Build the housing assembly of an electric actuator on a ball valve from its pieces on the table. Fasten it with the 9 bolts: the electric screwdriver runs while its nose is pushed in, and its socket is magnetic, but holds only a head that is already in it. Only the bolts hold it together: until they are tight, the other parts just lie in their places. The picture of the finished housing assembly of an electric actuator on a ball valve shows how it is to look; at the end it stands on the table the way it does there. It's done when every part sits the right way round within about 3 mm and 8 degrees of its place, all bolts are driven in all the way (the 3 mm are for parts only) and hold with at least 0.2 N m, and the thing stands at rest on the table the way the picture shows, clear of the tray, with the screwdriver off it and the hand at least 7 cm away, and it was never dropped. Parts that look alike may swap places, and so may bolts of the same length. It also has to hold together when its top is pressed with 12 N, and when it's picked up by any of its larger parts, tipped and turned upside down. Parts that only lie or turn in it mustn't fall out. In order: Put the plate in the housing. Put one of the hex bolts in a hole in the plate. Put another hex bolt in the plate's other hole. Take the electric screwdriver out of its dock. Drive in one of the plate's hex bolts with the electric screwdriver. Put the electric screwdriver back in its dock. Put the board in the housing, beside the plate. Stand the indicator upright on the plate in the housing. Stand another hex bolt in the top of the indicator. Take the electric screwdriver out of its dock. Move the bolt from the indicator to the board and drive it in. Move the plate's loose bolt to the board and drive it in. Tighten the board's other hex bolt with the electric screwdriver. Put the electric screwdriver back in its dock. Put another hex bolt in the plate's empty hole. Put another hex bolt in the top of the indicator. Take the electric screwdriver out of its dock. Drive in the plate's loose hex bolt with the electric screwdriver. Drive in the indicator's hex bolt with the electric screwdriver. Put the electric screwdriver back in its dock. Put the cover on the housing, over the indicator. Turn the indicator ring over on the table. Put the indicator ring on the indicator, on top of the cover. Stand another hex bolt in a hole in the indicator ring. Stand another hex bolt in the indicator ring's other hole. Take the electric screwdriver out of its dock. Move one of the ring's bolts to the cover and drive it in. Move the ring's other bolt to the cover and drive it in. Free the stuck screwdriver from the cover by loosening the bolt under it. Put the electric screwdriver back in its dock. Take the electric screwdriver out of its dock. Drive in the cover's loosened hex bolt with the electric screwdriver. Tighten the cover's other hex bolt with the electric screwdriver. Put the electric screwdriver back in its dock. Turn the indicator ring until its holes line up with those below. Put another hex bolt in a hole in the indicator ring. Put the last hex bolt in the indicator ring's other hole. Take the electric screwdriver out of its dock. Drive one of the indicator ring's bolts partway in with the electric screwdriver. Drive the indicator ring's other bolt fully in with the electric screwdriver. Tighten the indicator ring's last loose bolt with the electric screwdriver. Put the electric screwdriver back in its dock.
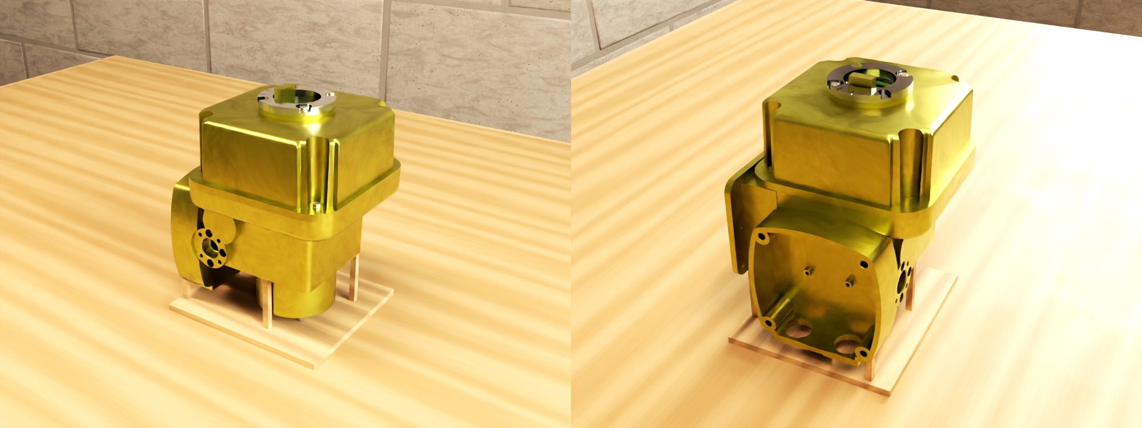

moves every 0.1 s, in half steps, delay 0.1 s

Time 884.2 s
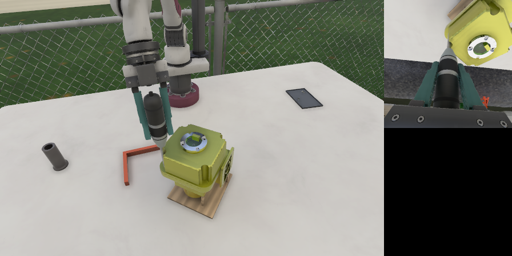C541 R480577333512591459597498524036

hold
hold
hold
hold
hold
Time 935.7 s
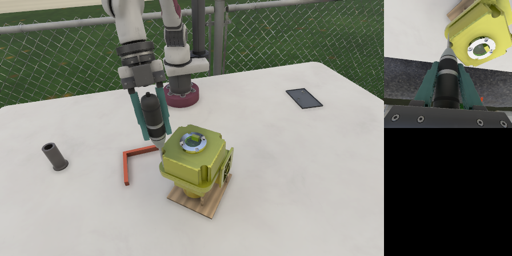C541 R479577333516591461596496529035

hold
hold
R502498499499500494500
hold
hold
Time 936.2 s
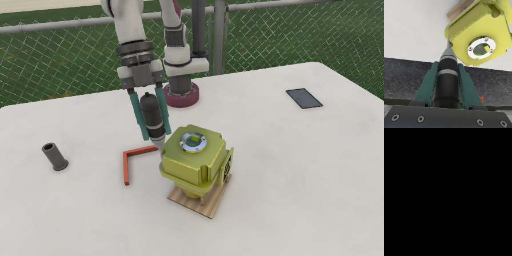C541 R479577333516591461596496529035

hold
hold
R500498500501500493500
R497498499501500490500
R497498499501500488500
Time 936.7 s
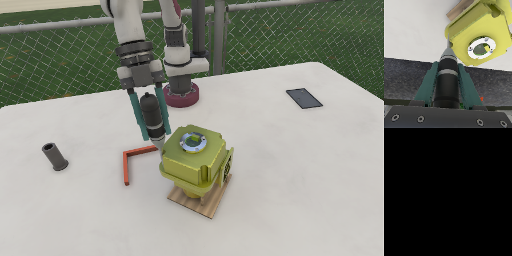C541 R479577333517591461595495529035

R500498500501500490500
R500498500
hold
hold
hold
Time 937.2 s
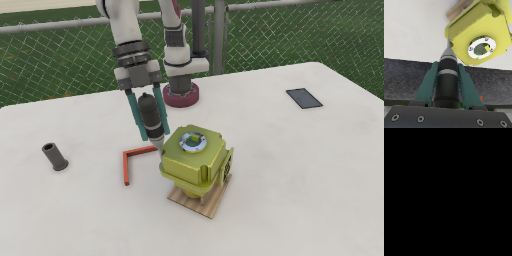C541 R479577333518590461595494530035

hold
hold
hold
hold
hold
